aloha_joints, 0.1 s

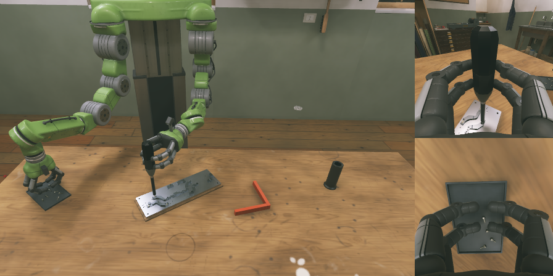R joints 33 8 45 57 51 -147 -107, 453 -484 16, -10 -9 -99, -64 77 0, 11, tips 19 -14 131, 18 13 131, -18 13 131, -18 -13 131. L joints -18 -28 65 68 63 -40 49, 600 -89 193, 71 -70 -12, -70 -71 -1, 27, tips 19 21 146, 18 -22 146, -18 -22 145, -18 21 146. Torso joints 611. Base. Camera 1292 -64 717, -81 20 -55, 23 97 1
[-0.309, -0.483, 1.141, 1.183, 1.101, -0.702, 0.864, 0.21, 0.019, 0.021, 0.146, 0.018, -0.022, 0.146, -0.018, -0.022, 0.145, -0.018, 0.021, 0.146, 0.585, 0.132, 0.784, 1.002, 0.885, -2.557, -1.876, 0.09, 0.019, -0.014, 0.131, 0.018, 0.013, 0.131, -0.018, 0.013, 0.131, -0.018, -0.013, 0.131, 0.611, 0.000, 0.000, 0.000]

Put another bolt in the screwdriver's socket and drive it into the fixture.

[-0.309, -0.483, 1.142, 1.184, 1.101, -0.702, 0.864, 0.10, 0.019, -0.009, 0.132, 0.017, 0.022, 0.120, -0.018, 0.020, 0.120, -0.019, -0.020, 0.123, 0.585, 0.133, 0.782, 1.001, 0.883, -2.554, -1.874, 0.07, 0.019, -0.013, 0.131, 0.018, 0.012, 0.131, -0.018, 0.013, 0.131, -0.018, -0.013, 0.131, 0.611, 0.000, 0.000, 0.000]
